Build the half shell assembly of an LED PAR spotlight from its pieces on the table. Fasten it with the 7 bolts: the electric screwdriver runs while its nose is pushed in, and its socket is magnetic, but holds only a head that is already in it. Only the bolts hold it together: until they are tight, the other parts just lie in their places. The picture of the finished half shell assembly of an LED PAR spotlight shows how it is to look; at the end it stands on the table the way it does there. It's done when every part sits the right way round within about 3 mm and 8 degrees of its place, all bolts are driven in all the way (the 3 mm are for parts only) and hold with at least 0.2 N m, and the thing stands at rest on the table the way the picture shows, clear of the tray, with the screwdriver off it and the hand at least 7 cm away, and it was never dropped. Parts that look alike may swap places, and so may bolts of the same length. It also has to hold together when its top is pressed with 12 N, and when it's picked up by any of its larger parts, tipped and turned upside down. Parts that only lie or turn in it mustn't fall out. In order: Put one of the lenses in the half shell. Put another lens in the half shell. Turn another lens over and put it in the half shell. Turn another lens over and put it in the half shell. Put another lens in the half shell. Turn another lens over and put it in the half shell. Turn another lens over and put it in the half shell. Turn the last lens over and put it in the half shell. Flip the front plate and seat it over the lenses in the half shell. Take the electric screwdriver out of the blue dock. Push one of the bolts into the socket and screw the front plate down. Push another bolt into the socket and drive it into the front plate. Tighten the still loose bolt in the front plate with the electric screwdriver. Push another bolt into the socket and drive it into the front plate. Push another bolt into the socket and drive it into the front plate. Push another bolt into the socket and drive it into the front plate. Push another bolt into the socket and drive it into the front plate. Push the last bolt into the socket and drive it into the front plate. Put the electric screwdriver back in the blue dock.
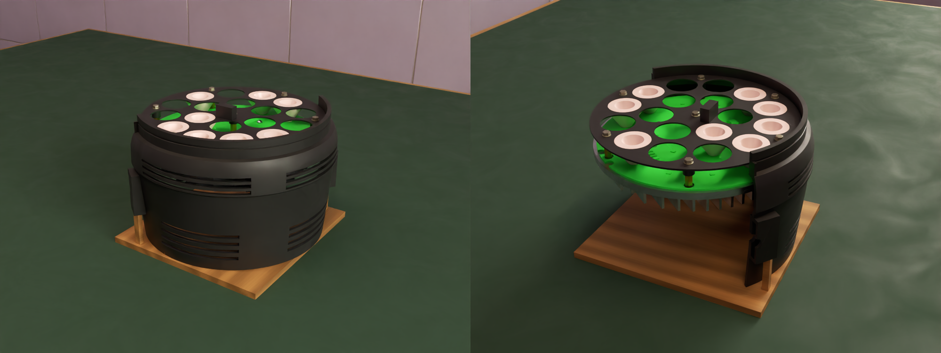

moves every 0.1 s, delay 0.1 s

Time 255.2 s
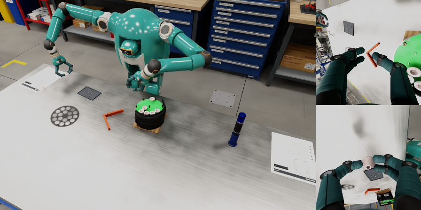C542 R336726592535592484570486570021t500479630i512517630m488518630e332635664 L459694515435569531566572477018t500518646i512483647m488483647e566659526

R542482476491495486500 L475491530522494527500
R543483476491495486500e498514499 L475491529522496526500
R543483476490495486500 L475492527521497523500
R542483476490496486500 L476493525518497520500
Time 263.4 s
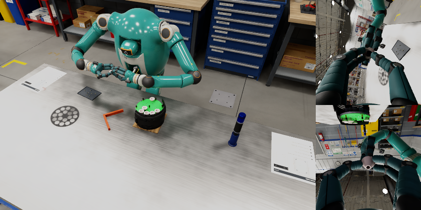C542 R429688539591500459541500591020t500479630i512516630m488518631e348702631 L433687538410501543513596524011t500514646i512486648m488486647e556696537

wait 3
Rt500502499i500498499m500498499
Rt500501500i500499500m500499500
Rt500499500i500501500m500501500
Rt500497500i500503500m500503500
Rt500496500i500504500m500504500
Rt500494501i500507501m500506500
Rt500497500i500507501
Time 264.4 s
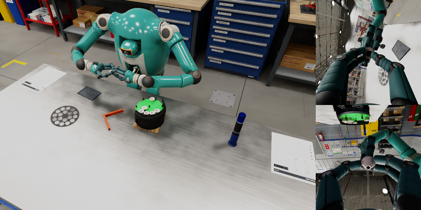C542 R430688539591500459541500591029t500475630i512520630m488522631e348702631 L433687538410501543513596524011t500514646i512486647m488486647e556696537

hold
Ri500502500m500501500
Rt500501500
hold
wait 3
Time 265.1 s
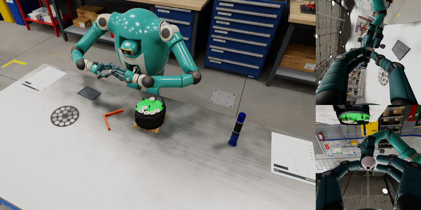C542 R430688539591500459541500591033t500475630i512525631m488525631e348702631 L433687538410501543513596524011t500514646i512486647m488486647e556696537

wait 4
R498500501 L502500498
R494500503 L505500497499500499500
R486501505502500501500 L511499493496500496500
R476504508505500502500 L518498488492500491500
R466507511509500504500e489488519 L524497484487501485500
